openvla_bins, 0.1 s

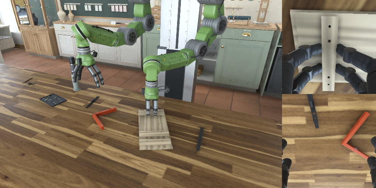R -273 -65 1042, 1 89 46, 91 19 -38, 126, tips 18 -74 147, 18 74 147, -18 74 147, -18 -74 147. L 54 92 1047, 1 89 45, 3 45 -89, 16, tips 18 16 145, 18 -16 145, -18 -16 146, -18 16 145. Base. Camera 589, -1 -89 -46

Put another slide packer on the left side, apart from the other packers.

128 128 128 128 128 128 255 128 128 128 128 128 128 128 128 128 128 128 128 128 128 129 128 128 128 3 128 128 128 128 128 128 128 128 128 128 128 128 128 128 128
